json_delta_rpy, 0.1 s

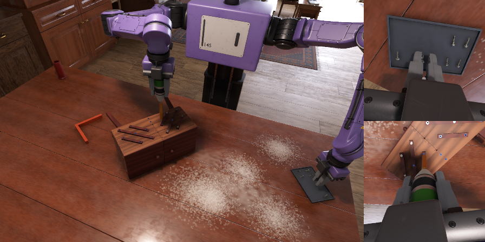R 497 -115 316, 0 0 -100, 26 -97 0, 37. L 427 509 40, 1 -3 -100, -86 -51 0, 10. Base. Camera 1066 182 785, -68 -25 -69, -38 93 3

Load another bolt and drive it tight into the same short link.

{"right": {"position": {"x": -1.6, "y": 0.1, "z": -1.6}, "grip": 0.29}, "left": {"position": {"x": 0.1, "y": 0.0, "z": -1.1}, "rotation": {"roll": 0.0, "pitch": 0.0, "yaw": 0.7}}}
